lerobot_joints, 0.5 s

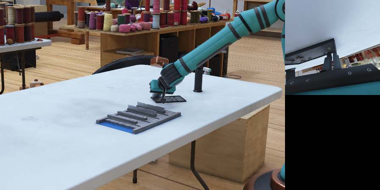R joints -25 7 121 -72 45 119, 735 141 20, 65 -45 -61, 64 76 12, 6. Base. Camera -409 1958 572, 54 -80 -25, -83 -56 2
{"j1.pos": -24.7, "j2.pos": 7.2, "j3.pos": 121.3, "j4.pos": -71.7, "j5.pos": 45.3, "j6.pos": 119.1, "grip.pos": 5, "forward.pos": 0.0, "left.pos": 0.0, "turn_left.pos": 0.0}

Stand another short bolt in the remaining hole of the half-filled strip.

{"j1.pos": -25.3, "j2.pos": 6.3, "j3.pos": 119.0, "j4.pos": -65.8, "j5.pos": 47.3, "j6.pos": 114.5, "grip.pos": 0, "forward.pos": 0.1, "left.pos": -0.1, "turn_left.pos": 0.0}
